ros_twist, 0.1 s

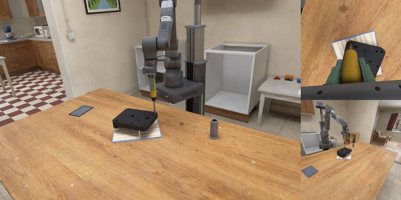R 417 292 242, 1 1 -100, 62 78 1, 33. Base. Camera 958 1207 630, -45 -80 -40, -85 52 -8

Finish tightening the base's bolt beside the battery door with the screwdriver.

twist: {linear: {x: -0.003, y: 0.004, z: 0.000}, angular: {x: 0.00, y: 0.00, z: 0.00}}
gripper: {position: 0.023}
cmd_vel: {linear: {x: 0.000, y: 0.000}, angular: {z: 0.00}}
